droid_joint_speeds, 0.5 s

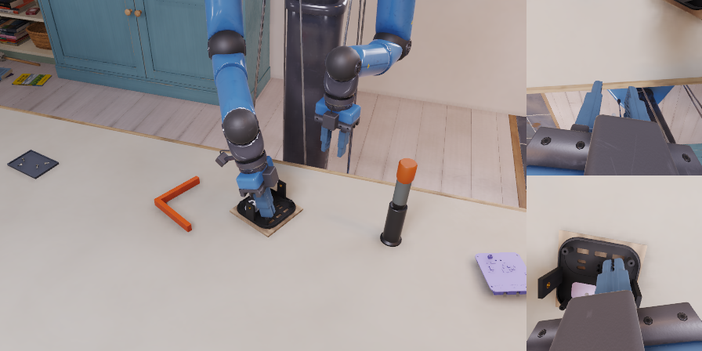R joints -26 15 76 14 -82 -60, 489 44 34, 3 28 -96, 100 -8 1, 3. L joints -15 -19 128 0 -109 0, 303 155 110, 0 0 -100, -26 -97 0, 33. Torso joints 716. Base. Camera 1292 293 807, -74 -24 -62, -31 95 0

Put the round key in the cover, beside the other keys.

[-0.06, 0.06, -0.07, -0.15, -0.07, 0.09, 0.97, 0.00, 0.00, 0.00, 0.00, 0.00, 0.00, 0.65, 0.000, 0.000, 0.000, 0.000]
